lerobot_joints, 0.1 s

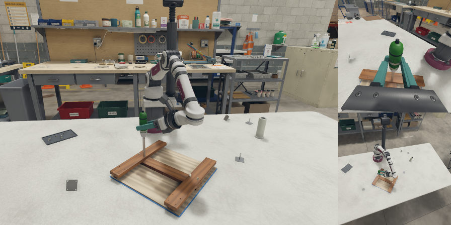R joints -12 58 71 -89 137 -82, 352 -67 933, -59 -70 -41, -77 64 0, 31. Camera 1093 -66 1278, -92 13 -36, 13 99 2
{"j1.pos": -11.8, "j2.pos": 57.7, "j3.pos": 71.5, "j4.pos": -88.7, "j5.pos": 137.4, "j6.pos": -82.3, "grip.pos": 39}

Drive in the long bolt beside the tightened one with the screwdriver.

{"j1.pos": -11.8, "j2.pos": 57.8, "j3.pos": 71.6, "j4.pos": -88.3, "j5.pos": 136.9, "j6.pos": -81.7, "grip.pos": 0}
